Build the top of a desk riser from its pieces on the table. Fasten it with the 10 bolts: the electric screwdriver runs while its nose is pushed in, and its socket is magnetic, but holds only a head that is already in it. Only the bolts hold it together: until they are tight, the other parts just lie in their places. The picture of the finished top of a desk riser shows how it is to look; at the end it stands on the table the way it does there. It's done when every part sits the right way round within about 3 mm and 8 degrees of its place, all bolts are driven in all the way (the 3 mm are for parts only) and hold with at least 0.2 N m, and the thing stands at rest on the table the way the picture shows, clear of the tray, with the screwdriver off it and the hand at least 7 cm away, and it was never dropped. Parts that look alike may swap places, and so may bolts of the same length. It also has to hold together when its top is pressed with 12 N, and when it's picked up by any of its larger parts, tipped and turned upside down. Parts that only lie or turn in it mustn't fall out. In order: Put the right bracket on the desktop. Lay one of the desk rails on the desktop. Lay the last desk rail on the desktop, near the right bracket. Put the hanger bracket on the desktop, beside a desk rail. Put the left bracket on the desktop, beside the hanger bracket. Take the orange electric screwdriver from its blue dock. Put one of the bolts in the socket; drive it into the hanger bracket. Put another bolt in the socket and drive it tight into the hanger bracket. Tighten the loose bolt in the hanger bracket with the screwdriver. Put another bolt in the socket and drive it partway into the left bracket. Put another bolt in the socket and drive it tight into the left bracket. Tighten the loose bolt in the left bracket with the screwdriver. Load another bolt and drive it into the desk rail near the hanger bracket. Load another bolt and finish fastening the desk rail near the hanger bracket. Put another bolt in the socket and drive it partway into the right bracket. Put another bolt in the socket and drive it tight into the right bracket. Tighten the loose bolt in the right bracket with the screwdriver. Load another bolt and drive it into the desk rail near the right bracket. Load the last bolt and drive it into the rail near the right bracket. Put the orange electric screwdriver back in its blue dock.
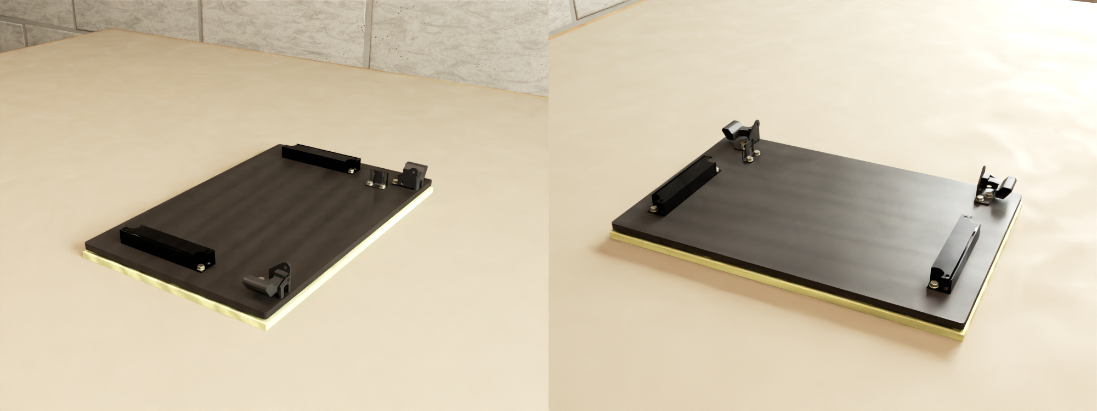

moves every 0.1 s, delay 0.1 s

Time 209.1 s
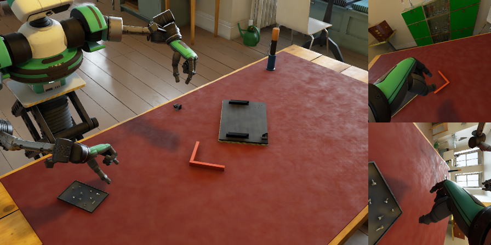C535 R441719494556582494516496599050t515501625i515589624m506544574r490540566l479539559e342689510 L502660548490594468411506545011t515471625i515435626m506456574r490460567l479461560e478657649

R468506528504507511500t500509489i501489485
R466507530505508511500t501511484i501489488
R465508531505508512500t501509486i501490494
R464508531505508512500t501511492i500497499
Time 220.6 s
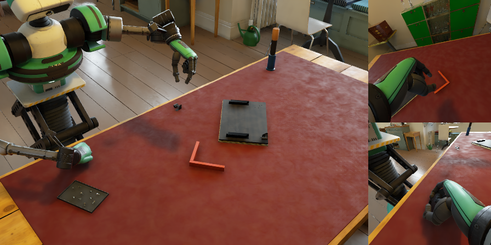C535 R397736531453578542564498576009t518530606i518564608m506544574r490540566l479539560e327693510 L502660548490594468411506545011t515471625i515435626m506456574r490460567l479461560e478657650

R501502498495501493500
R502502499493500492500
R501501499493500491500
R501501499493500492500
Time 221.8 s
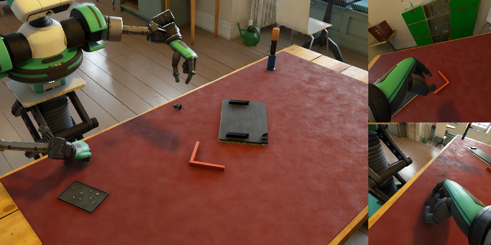C535 R399736529471591528565497576017t517524607i517569608m506544574r490540566l479539560e318693510 L502660548490594468411506545011t515471625i515435626m506456574r490460567l479461560e478657650

R498488502492496489500
R497489502490495486500
R497489502490495486500
R498489502490495486500
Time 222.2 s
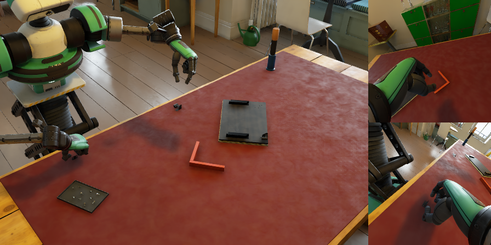C535 R399731530484597516560497580017t517524607i517569608m506544574r490540566l479539560e313691509 L502660548490594468411506545011t515471625i515435626m506456574r490460567l479461560e478657650

R498490502490495486500
R498492501491495487500
R498494501493496490500
R499496501496498495500
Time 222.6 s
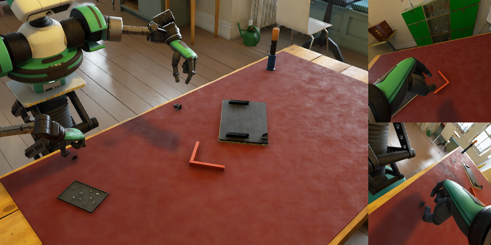C535 R398728530503600502554497584017t517524607i517569608m506544574r490540566l479539560e305688509 L502660548490594468411506545011t515471625i515435626m506456574r490460567l479461560e478657650

hold
hold
R500500500500500500500
hold
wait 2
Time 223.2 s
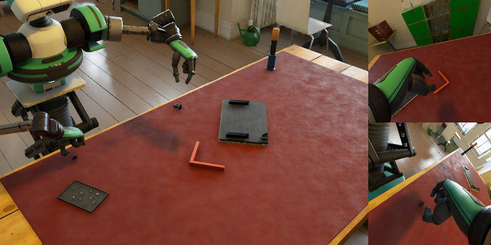C535 R398727530506600499553498585017t517524607i517569608m506544574r490540566l479539560e304688509 L502660548490594468411506545011t515471625i515435626m506456574r490460567l479461560e478657650

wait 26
R500497498500502499500 L497502500500502499500t500498499i500502499
R499490493500505499500 L490506498501507498500t500493498i500507498r500500499l500500499
R499482487500510499500 L482510497503512497500t501489497i501510497m500500497r500500497l500500497
R498475481501514498500 L476514496503516496500t501489497i502510497
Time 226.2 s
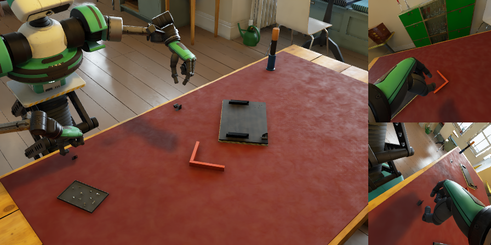C535 R398725528506600499557497582017t517524607i517569608m506544574r490540566l479539560e302687509 L500662547490595470414507551005t515467624i516439624m506456574r490460566l479461559e478658650

R498471477501517497500 L473517495504518496500m500500497r500500497l501500497
R497469476500519497500 L472517495504518496500m500500497r500500497l501500498
R498468476500519497500e482479496 L471517495504519496500m500500497r500500497l500500498
R498469476500519497500 L471517496503519496500i500502500m500500497r500500497l500500498
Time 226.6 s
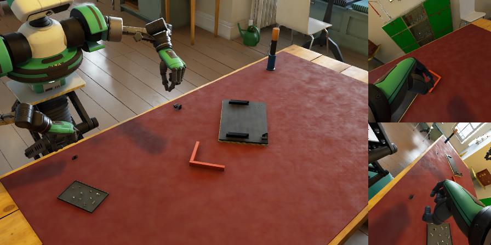C535 R398712518510599498575494565017t517524607i517569608m506544574r490540566l479539560e296681508 L488669545489597478430508571000t516459621i517446622m506456569r490460562l480461556e477660651

R498470476501518497500 L472517496503519496500t500498500m500500497r500500497l500500498
R498471476501518497500 L472517496503519496500m500500497r500499497l500499498
R498472476500518497500 L472517495503519496500t499507503i498493503m500501506r500500504l500500504
R498473477500519497500 L472516495503518496500t499508503m500501508r500500505
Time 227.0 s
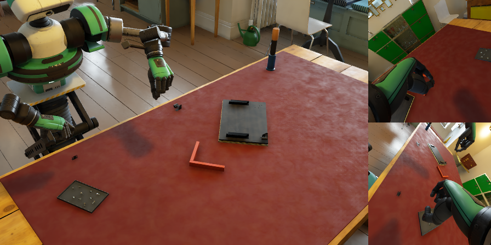C535 R397700508513599496590490543017t517524607i517569608m506544574r490540566l479539560e290673507 L476676544490598485453508588000t516459622i517446623m506456566r490460559l479460553e477662652

R498474477500519497500 L473515495501518495500t499507502i499494502
R498475476500519497500 L473515496500519495500r500500502
R498477476501518497500 L475515497500519496500r500500502l500500502
R499478476500518497500 L476514497499519496500
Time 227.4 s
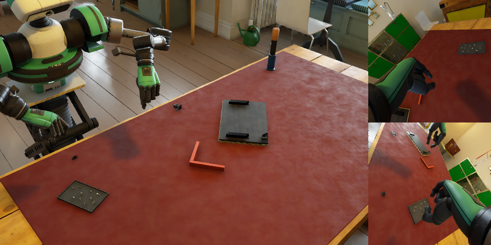C535 R396689498516598492597486517017t517524607i517569608m506544574r490540566l479539560e286667507 L465683542494599489479509597004t515467624i516439625m506457574r490460564l479461558e477665650

R499479476500519497500 L477514497498519496500e499503501
R498481477500519497500 L478513498497519496500
R498482477500518497500 L478512498497519496500r500500501
R498483477500518497500 L478513498496519497500
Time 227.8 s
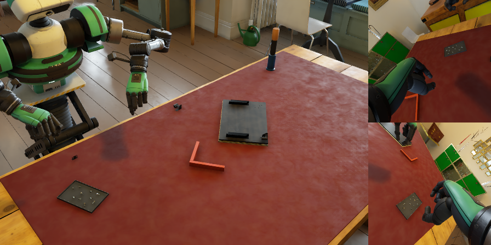C535 R396681488517598489598481491017t517524607i517569608m506544574r490540566l479539560e285664506 L456689541498599488507512599004t515467624i516439625m506457574r490460566l479461559e476667650

R498484477500519497500 L479513498496518497500
R498484477500519497500 L481512498495518497500
R498484477500519497500 L481512498495519497500
R498484476500518498500 L482511498495519498500
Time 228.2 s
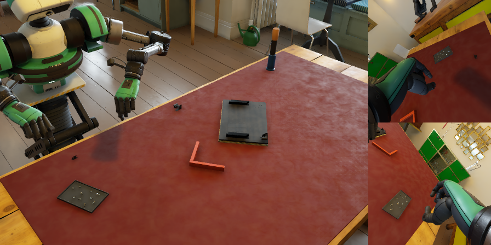C535 R395674478518597485591477465017t517524607i517569608m506544574r490540566l479539560e286663506 L447694539498598482534517593004t515467624i516439625m506457574r490460566l479461559e475670649

R498486478500517498500 L483512498494518498500
R499488482500514498500 L483511498494518497500
R499492488500510498500 L482511499494518497500
R499496494500505499500 L483510499493518498500
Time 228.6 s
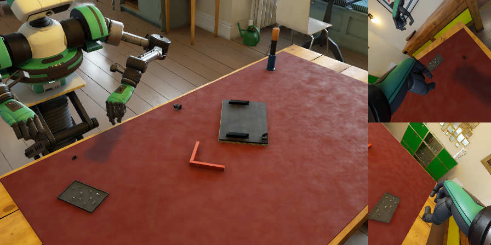C535 R395669469517597481580475445017t517524607i517569608m506544574r490540566l479539560e290664503 L440699538497597475558522579004t515467624i516439625m506457574r490460566l479461559e474674648

L483511499493518499500
L484510499493518498500
L484510499493518498500
L485510499493518498500
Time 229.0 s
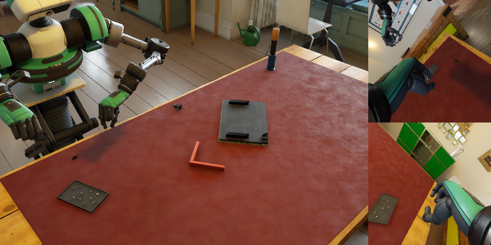C535 R395668468518597481578475443017t517524607i517569608m506544574r490540566l479539560e291664503 L433703537492594467577527558004t515467624i516439625m506457574r490460566l479461559e472678646

L486510499493518499500
L486510498493518499500
L486510498492518499500
L486510498492518498500
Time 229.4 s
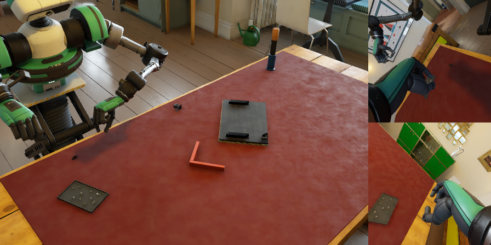C535 R395668468517597481578475443017t517524607i517569608m506544574r490540566l479539560e291664503 L427707536485590460589530534004t515467624i516439625m506457574r490460566l479461559e470683642

L486509498492518498500
L486509498493518499500e495507485
L486509498493518499500
L487509498492518499500
